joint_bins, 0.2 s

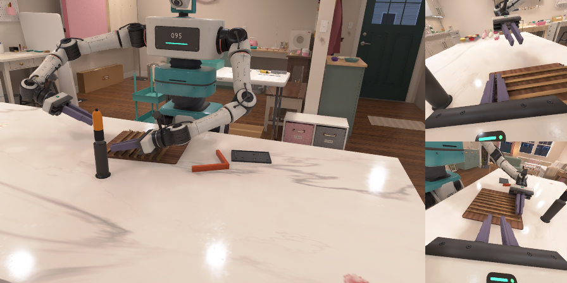R joints 71 55 -96 64 -26 83 -113, 450 -230 97, -22 87 -44, 97 24 0, 25. L joints 43 20 -62 64 -55 45 -89, 526 -82 35, 10 -95 -29, -99 -11 2, 6. Torso joints 333. Base. Camera 1454 561 495, -89 -26 -37, -30 95 4

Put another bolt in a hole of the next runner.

128 128 128 128 128 128 128 49 128 128 128 128 128 128 128 42 128 128 128 128
